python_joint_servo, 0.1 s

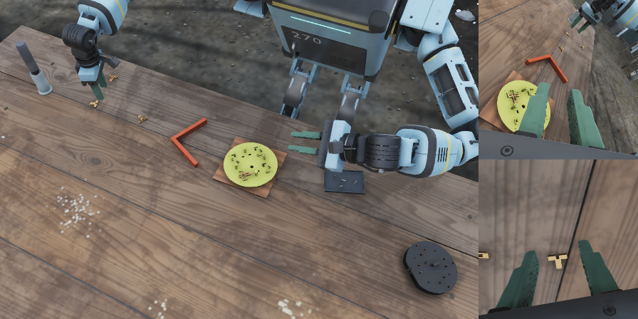R joints 117 80 -93 80 -90 84 -115, 465 -602 81, -1 0 -100, 90 43 -1, 44. L joints 89 44 -50 103 118 -58 -17, 517 73 242, 0 -94 -35, -87 -18 47, 22. Torso joints 359. Base. Camera 1140 252 1068, -51 -27 -82, -44 90 -3
right.servo_j([2.037, 1.394, -1.615, 1.402, -1.563, 1.466, -2.005])
right.gripper.move(0.044)
left.servo_j([1.556, 0.762, -0.864, 1.804, 2.064, -1.013, -0.294])
left.gripper.move(0.022)
torso.move(0.359)
base.move(0.000, 0.000, 0.000)

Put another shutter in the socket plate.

right.servo_j([1.978, 1.360, -1.627, 1.273, -1.550, 1.395, -2.037])
left.servo_j([1.552, 0.760, -0.860, 1.801, 2.068, -1.014, -0.300])
